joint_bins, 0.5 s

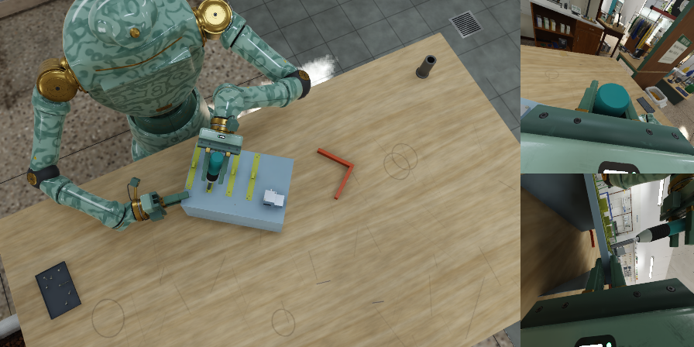R joints 47 40 -42 102 143 -48 25, 531 -49 129, 15 99 1, -1 -1 100, 12. L joints 80 34 -47 128 59 -79 77, 578 42 319, 78 -58 -23, -55 -81 19, 33. Torso joints 188. Base. Camera 943 8 1384, -29 13 -95, 43 90 0

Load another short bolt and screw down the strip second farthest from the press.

128 128 128 128 128 128 128 1 127 127 127 133 121 124 131 0 128 128 128 128
